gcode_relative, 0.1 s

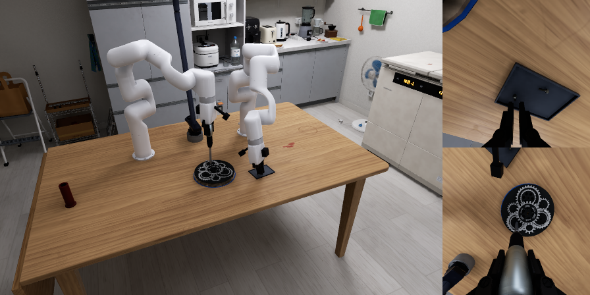R 344 -20 237, -1 0 -100, 73 -68 -1, 34. L 504 186 41, 18 11 -98, -56 83 -1, 8. Camera 1560 -420 902, -80 30 -52, 37 93 -3

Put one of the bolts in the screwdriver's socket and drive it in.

T1 G91 G1 X0.0 Y0.0 Z1.0 A0.0 B0.0 C0.0 S22.0
T2 G91 G1 X0.0 Y0.0 Z0.0 A0.0 B0.0 C0.0 S9.0
